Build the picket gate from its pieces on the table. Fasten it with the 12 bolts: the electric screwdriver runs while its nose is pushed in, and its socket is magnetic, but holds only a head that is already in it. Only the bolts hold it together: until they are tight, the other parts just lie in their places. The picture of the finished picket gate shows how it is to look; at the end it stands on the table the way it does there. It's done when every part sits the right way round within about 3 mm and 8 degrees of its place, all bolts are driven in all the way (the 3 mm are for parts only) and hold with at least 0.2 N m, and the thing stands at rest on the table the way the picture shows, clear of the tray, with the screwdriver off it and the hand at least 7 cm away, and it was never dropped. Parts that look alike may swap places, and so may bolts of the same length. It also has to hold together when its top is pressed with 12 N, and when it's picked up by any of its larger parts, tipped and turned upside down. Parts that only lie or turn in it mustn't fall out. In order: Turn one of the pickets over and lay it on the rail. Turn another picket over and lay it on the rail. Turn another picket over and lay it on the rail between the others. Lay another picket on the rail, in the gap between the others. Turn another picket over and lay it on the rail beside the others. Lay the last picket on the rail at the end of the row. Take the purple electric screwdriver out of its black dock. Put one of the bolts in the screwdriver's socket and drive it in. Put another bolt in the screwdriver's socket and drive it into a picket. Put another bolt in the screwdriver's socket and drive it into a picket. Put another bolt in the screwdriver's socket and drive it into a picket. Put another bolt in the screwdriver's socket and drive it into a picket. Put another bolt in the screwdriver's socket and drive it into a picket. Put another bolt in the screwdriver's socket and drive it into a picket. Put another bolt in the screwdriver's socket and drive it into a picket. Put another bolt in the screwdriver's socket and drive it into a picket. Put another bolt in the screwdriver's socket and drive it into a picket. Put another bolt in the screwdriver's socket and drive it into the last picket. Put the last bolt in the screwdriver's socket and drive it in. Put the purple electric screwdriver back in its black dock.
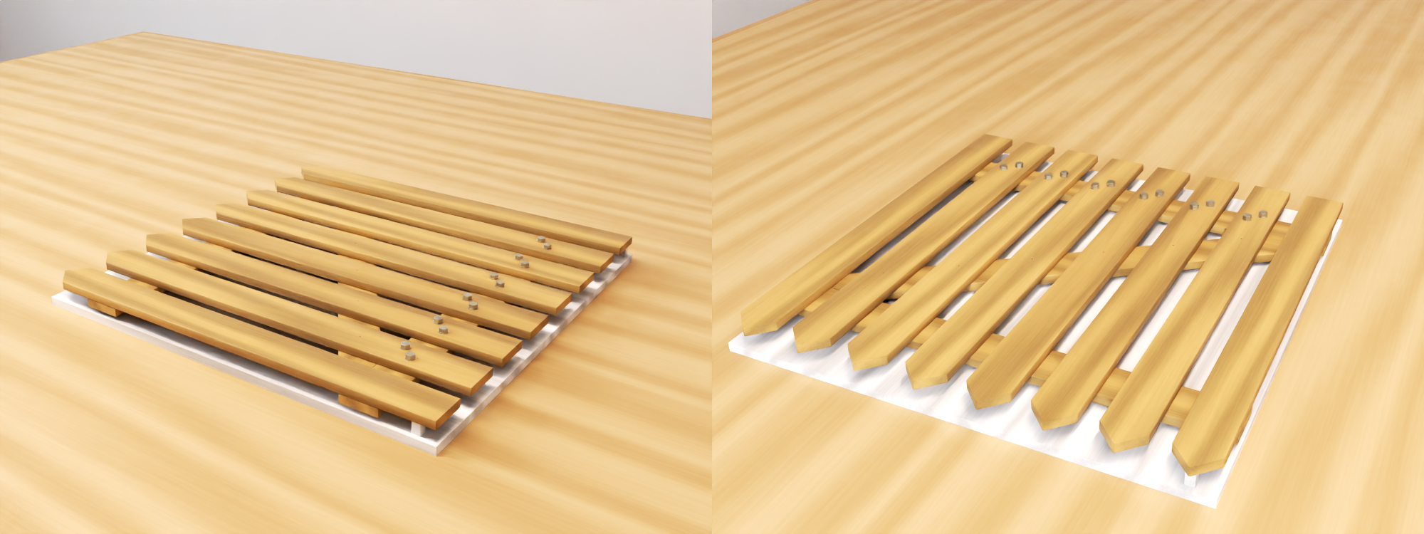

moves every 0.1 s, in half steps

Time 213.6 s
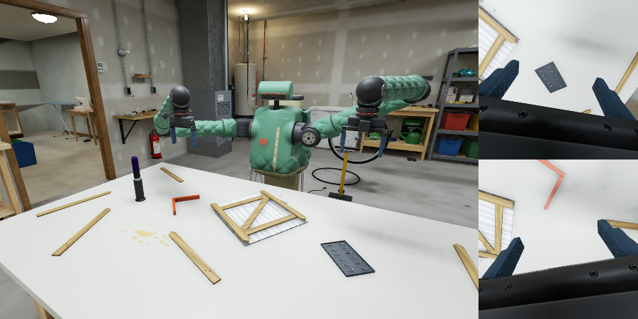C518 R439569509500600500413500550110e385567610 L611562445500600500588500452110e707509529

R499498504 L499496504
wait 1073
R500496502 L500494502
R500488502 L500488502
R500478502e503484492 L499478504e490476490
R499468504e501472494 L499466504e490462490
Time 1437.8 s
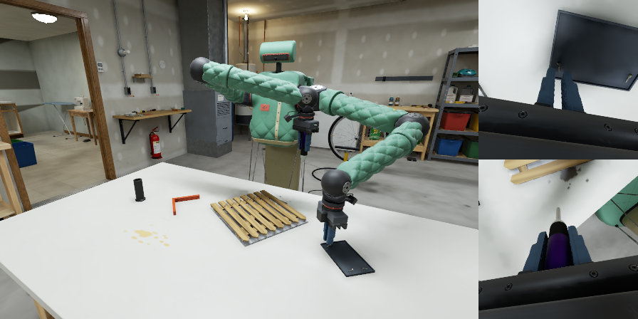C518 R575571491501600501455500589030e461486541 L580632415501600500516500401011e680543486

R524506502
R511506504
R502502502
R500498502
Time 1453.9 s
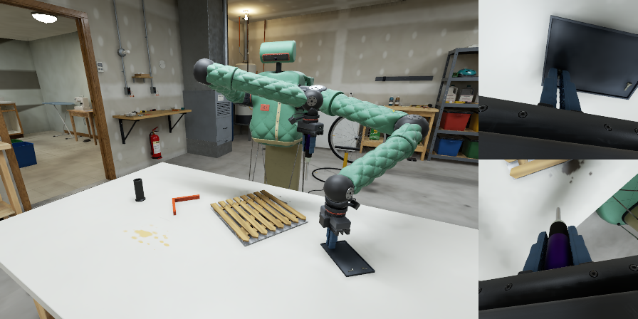C518 R578573490501600500455500589030e464487539 L582635414501600501516500401006e680544486

L500498502498500500515
L500496502498500500504
hold
L499496504500500500496
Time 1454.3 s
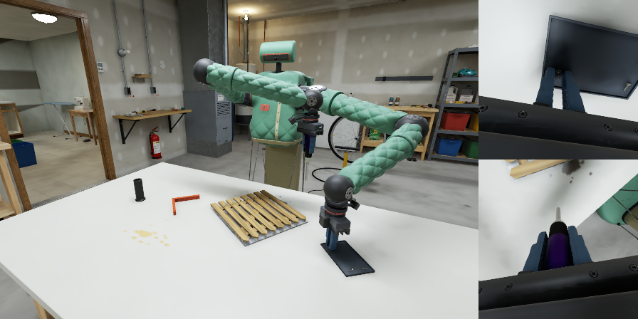C518 R578573490501600500455500589030e464487539 L582636414501600500516499401010e680544487

hold
hold
L498496502500500500496
L496498501
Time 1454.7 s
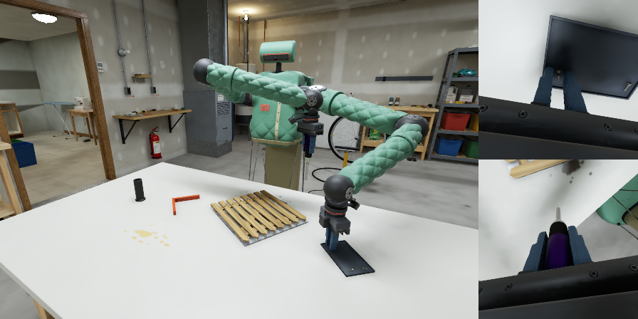C518 R578573490501600500455500589030e464487539 L582636414501600500516500401017e680544486

L494498501
L493498503
L491496503
hold
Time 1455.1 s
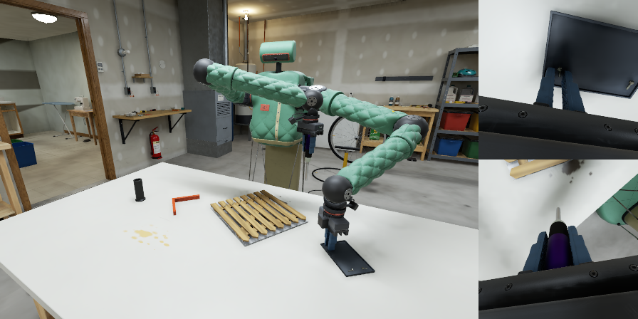C518 R578573490501600500455500589030e464487539 L581636414501600500516500401013e679545486

L496496501500500500497
hold
L498496502500500500497
hold
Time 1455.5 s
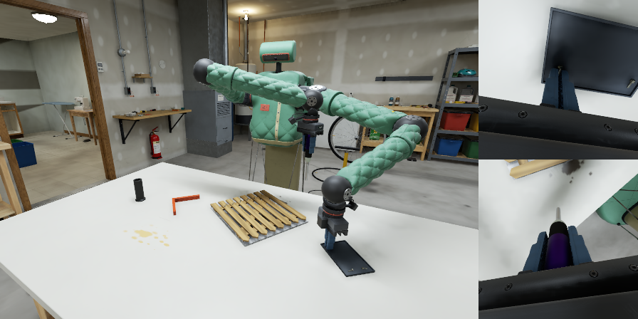C518 R578573490501600500455500589030e464487539 L581636413501600500516500401003e678545486

L499496504500500500497
L499496504
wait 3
L500496502500500500506
hold
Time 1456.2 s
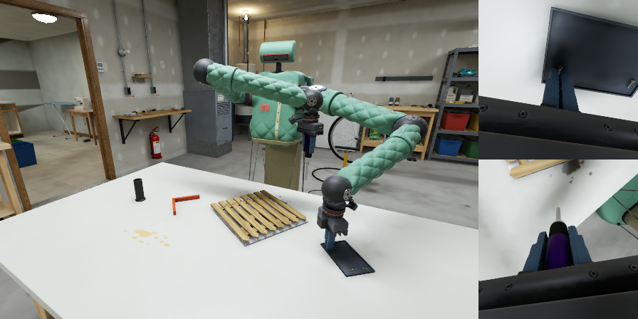C518 R578573490501600500455500589030e464487539 L580636414501600500516500401002e678545486

hold
hold
L499492504
L499484504
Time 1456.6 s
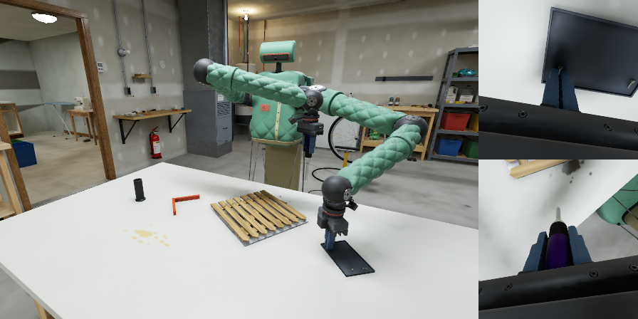C518 R578573490501600500455500589030e464487539 L580636414501600500516500401002e678545486

L500472502
L501464504500504502500e497490495
Re507506495 L506458511501514504500
L515456519505526509500
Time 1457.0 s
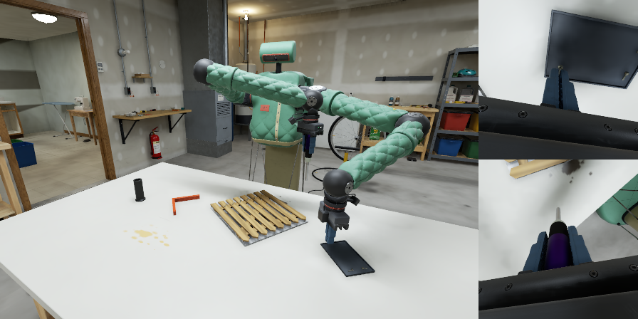C518 R578573490501600500455500589030e464487539 L581631414500600500514500401002e681541486

L524460526505542517500
L531468534506556523500
L534472538505564527500
L535478543503570531500
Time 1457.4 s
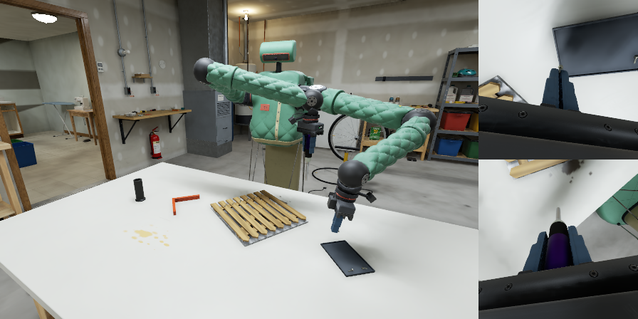C518 R578573491501600500455500589030e465486539 L587623420486599507473503404002e692539493

L535480545500572535500
L534480547496570534500
L532482550492568535500
L529484554489568539500
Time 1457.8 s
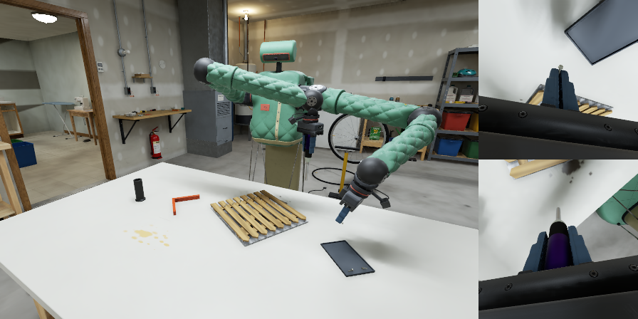C518 R578573490501600500455500590030e464486539 L594620430468593517430489429002e704538502

L527488555487566540500
L525488557485564542500
L522490561482564546500
L514490559478560545500
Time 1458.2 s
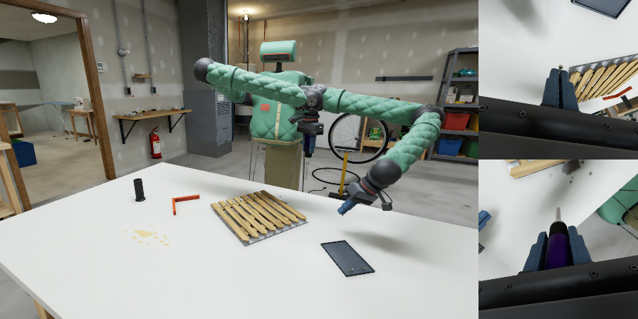C518 R578573490501600500455500589030e464487539 L599618441451583527414458471002e714536512

L510490561476558547500
L503488563473556548500
L501488565469554551500
L495486564466550553500
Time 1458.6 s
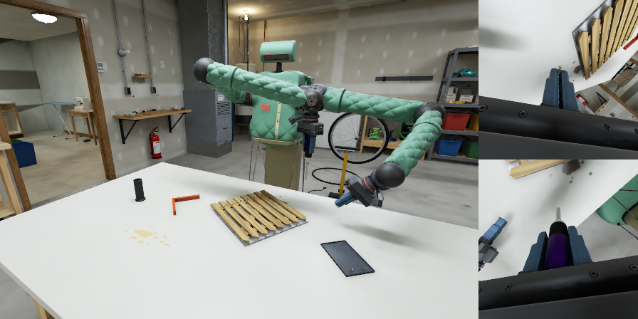C518 R578573490501600500455500589030e464487539 L600616454436569535432429516002e721534519

L491488563466546553500
L483488562464544553500
L477488561460542554500
L476488559460538556500
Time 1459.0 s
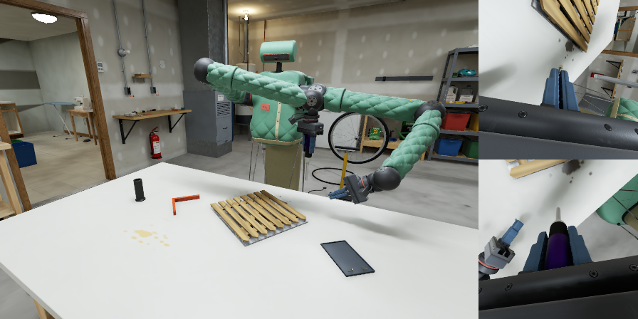C518 R578573490501600500455500589030e464487539 L597614467425552541473419553002e724533523

L474490558457534558500
L470492556455530557500
L466496555455526557500e488522488
L464500553455524559500
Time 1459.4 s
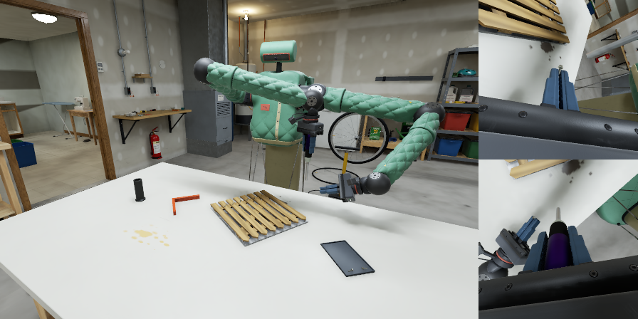C518 R578573490501600500455500589030e464487539 L591613479417532546519439577002e724535524

L463500548453520559500
L465502549454514555500
L468500545459510552500
L473498536466508543500
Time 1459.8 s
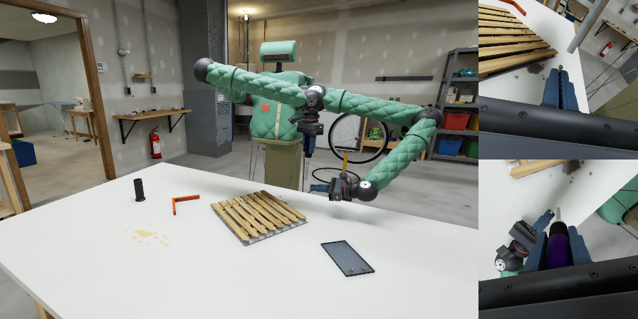C518 R578573490501600500455500589030e464487539 L584613489413513548545480587002e722541522

L481498525476506530500
L489498516485504518500
L497498508493502507500
L499498506498500502500
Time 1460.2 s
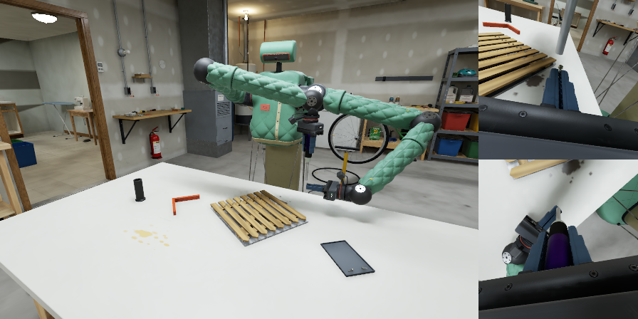C518 R578573490501600500455500589030e464487539 L581614493413505550550498587002e721545522

hold
L500496502
hold
hold
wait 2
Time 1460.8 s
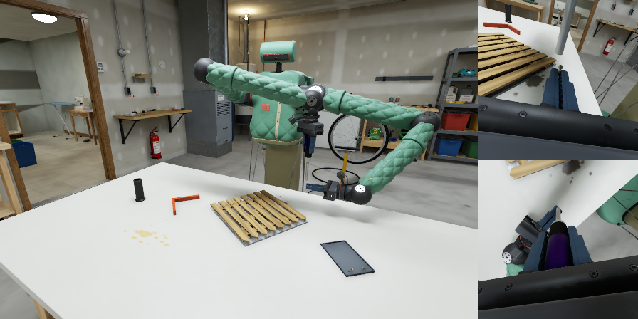C518 R578573490501600500455500589030e464487539 L581614493413505550550498587002e721545522

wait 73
R501498504
R505502507
R507506507
R509508508
